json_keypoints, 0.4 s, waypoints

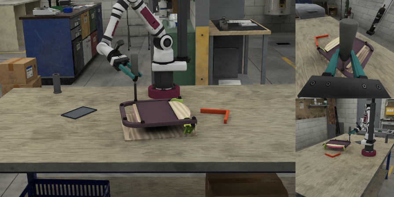R 323 -118 193, 61 67 -43, 74 -67 0, 34. Camera 2108 45 635, -95 -6 -29, -5 100 -3
{"arm": {"points": [249.7, -198.5, 243.6, 303.0, -100.3, 192.5, 342.7, -136.3, 192.7]}}

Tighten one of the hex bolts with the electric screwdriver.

{"arm": {"points": [249.3, -198.7, 240.3, 315.0, -111.3, 189.8, 329.8, -124.8, 189.8]}}
